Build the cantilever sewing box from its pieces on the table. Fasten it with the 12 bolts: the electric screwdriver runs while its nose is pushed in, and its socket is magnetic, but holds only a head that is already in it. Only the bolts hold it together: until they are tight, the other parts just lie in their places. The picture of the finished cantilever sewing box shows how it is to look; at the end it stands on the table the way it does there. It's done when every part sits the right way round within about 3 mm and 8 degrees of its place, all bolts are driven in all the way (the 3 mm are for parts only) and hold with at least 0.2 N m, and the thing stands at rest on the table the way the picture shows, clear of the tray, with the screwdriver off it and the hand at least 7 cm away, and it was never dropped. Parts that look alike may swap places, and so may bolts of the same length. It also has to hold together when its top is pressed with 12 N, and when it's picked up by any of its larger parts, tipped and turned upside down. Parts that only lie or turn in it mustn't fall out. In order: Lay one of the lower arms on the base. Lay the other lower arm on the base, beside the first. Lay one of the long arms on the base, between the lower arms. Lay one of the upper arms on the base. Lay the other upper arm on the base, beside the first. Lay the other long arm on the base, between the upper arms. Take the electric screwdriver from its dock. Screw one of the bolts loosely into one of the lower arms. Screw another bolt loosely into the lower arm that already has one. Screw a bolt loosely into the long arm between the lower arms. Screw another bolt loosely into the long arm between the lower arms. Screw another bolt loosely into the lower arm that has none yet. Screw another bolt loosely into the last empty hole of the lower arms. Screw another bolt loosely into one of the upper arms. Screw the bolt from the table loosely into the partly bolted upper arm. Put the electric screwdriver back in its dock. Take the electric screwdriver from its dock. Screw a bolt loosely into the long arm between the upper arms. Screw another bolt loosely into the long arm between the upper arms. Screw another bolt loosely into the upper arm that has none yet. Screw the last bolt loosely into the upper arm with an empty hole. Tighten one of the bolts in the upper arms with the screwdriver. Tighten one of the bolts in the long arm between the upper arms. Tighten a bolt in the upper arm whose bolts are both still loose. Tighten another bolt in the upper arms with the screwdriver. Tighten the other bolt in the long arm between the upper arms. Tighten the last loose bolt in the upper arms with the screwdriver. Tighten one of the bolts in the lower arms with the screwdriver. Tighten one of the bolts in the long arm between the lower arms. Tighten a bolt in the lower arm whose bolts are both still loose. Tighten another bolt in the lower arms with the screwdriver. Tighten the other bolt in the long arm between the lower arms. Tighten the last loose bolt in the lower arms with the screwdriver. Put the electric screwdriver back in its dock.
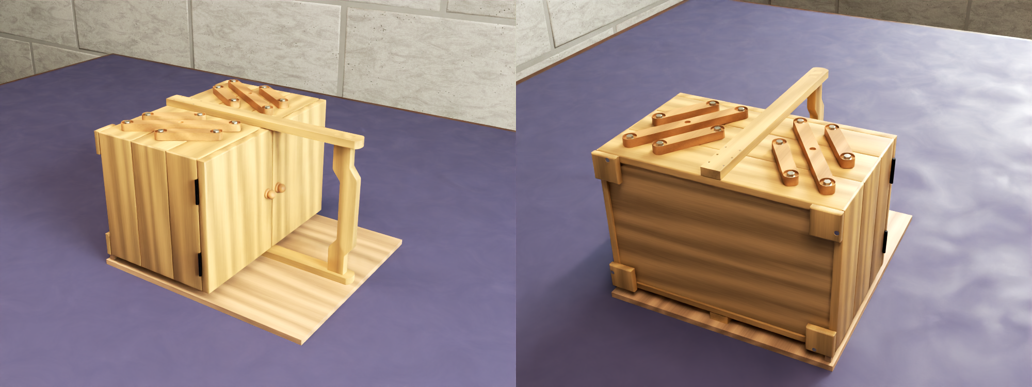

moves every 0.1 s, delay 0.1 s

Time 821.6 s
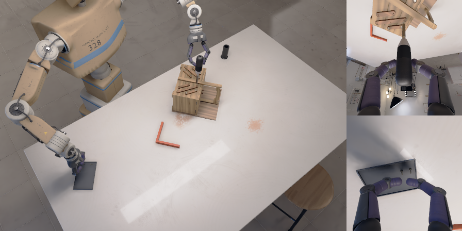C557 R384837386501600507525493597007t500488630i500512631e343745409 L532757489515580441596502528028t500522645i500477646e495701580

R500510502 L499501502
L499501502
L499501502
L499501502
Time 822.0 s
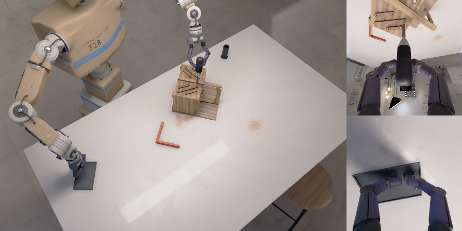C557 R384840386501600506524494597007t500488630i500512631e344746409 L533758489516579441596502528028t500522645i500477646e495701580

hold
L498499502
L498499502
L499500502
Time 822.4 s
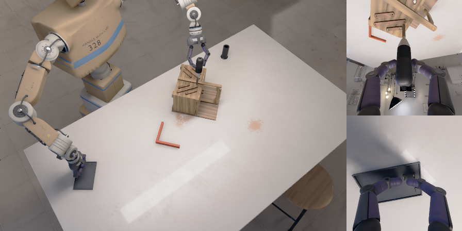C557 R384840386501600506524494597007t500488630i500512631e344746409 L532759489516579441596502528028t500522645i500477646e495702580

hold
hold
hold
hold
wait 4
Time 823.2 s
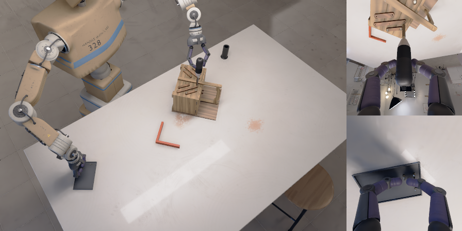C557 R384840386501600506524494597007t500488630i500512631e344746409 L532760489516579441596502528028t500522645i500477646e495702580

hold
hold
hold
hold
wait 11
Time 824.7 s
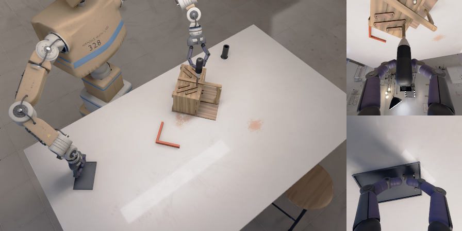C557 R384840386501600506524494597007t500488630i500512631e344746409 L532760489516579441596502528028t500522645i500477646e495702580

hold
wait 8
L499498503
L500499504
L500500504
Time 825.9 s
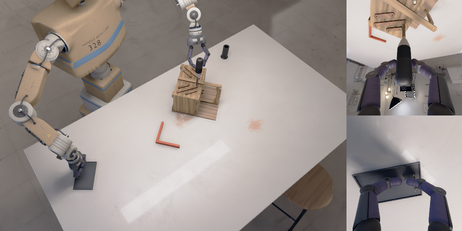C557 R384840386501600506524494597007t500488630i500512631e344746409 L532760490516579441596502528028t500522645i500477646e495702581

L500500503
L499500502
L499501502
L499501502
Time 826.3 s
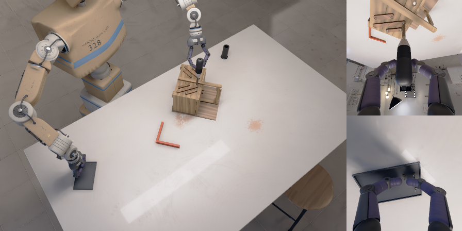C557 R384840386501600506524494597007t500488630i500512631e344746409 L533761490516579441596502528028t500522645i500477646e496702581

L499500502
L499499502
hold
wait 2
L500498503
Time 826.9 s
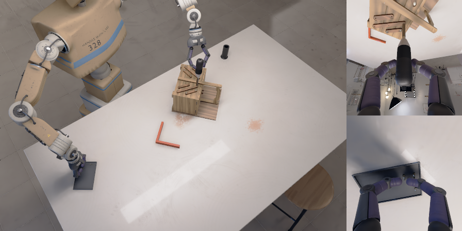C557 R384840386501600506524494597007t500488630i500512631e344746409 L533762490516579441596502528028t500522645i500477646e496703581

hold
L499499503
L499500502
L499500502
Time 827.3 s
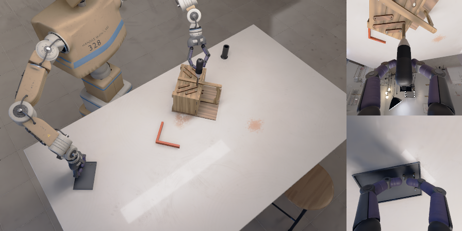C557 R384840386501600506524494597007t500488630i500512631e344746409 L533762490516579441596502528028t500522645i500477646e496703581

L499500502
L499500502
L499500502
L499500503
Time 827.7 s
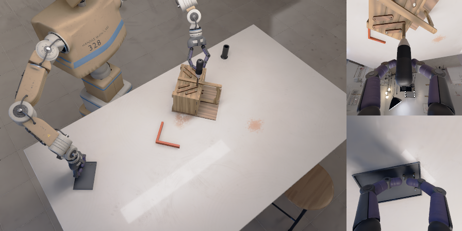C557 R384840386501600506524494597007t500488630i500512631e344746409 L533763490516579441596502528028t500522645i500477646e496704581

hold
L499498502
L499498501
hold
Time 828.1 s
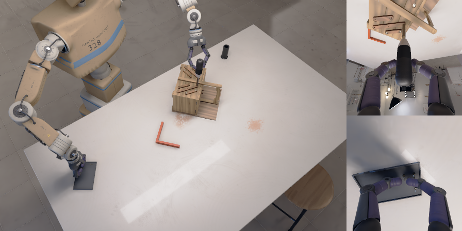C557 R384840386501600506524494597007t500488630i500512631e344746409 L533763490516579441596502528028t500522645i500477646e496704581

hold
hold
hold
hold
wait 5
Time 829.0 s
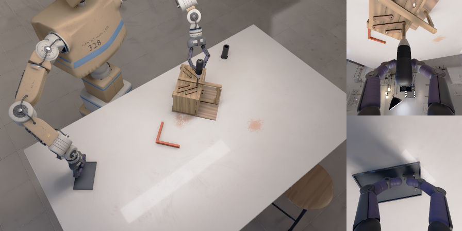C557 R384840386501600506524494597007t500488630i500512631e344746409 L533763490516579441596502528028t500522645i500477646e496704581

hold
hold
hold
hold
hold
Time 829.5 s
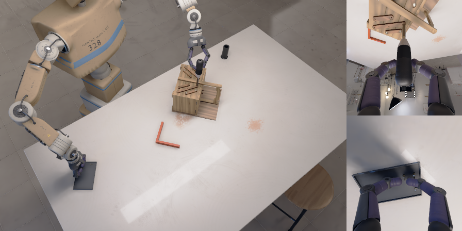C557 R384840386501600506524494597007t500488630i500512631e344746409 L533763490516579441596502528028t500522645i500477646e496704581

hold
hold
hold
hold
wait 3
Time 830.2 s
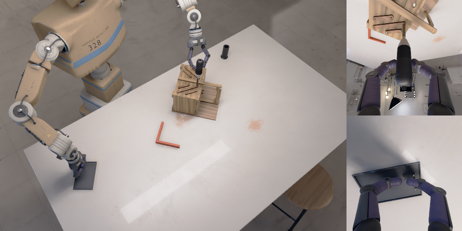C557 R384840386501600506524494597007t500488630i500512631e344746409 L533763490516579441596502528028t500522645i500477646e496704581

hold
hold
hold
hold
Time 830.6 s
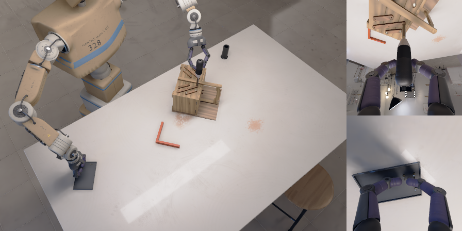C557 R384840386501600506524494597007t500488630i500512631e344746409 L533763490516579441596502528028t500522645i500477646e496704581

hold
hold
hold
hold
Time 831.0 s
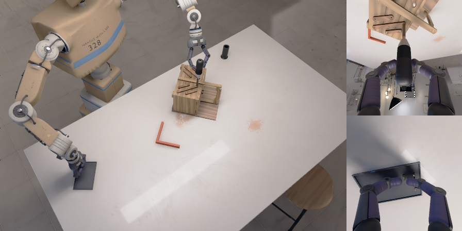C557 R384840386501600506524494597007t500488630i500512631e344746409 L533763490516579441596502528028t500522645i500477646e496704581

hold
hold
L499499502
L499501502
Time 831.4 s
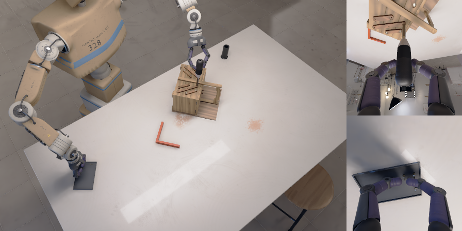C557 R384840386501600506524494597007t500488630i500512631e344746409 L533763490516579441596502528028t500522645i500477646e496704581

L499503502
L499504503
L499504503
L500504502
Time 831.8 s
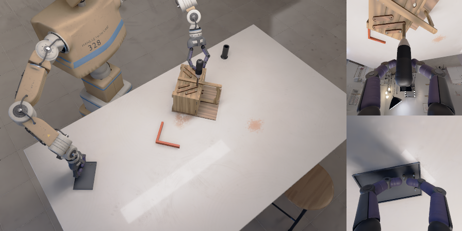C557 R384840386501600506524494597007t500488630i500512631e344746409 L533763490516579441596502528028t500522645i500477646e497704582

L500504502
L499504502
L499504502
hold
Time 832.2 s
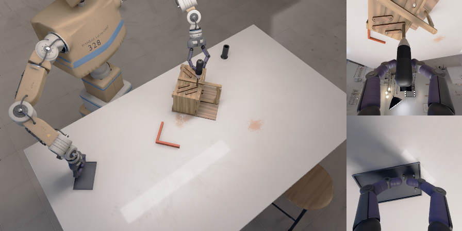C557 R384840386501600506524494597007t500488630i500512631e344746409 L533764490516579441596502528028t500522645i500477646e497705582

hold
hold
hold
hold
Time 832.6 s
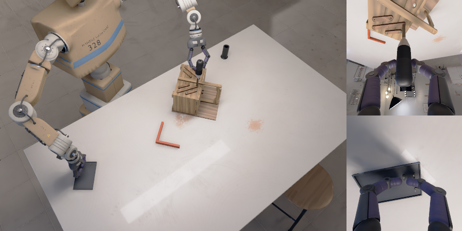C557 R384840386501600506524494597007t500488630i500512631e344746409 L533764490516579441596502528028t500522645i500477646e497705582

hold
hold
L499501502
L499499502
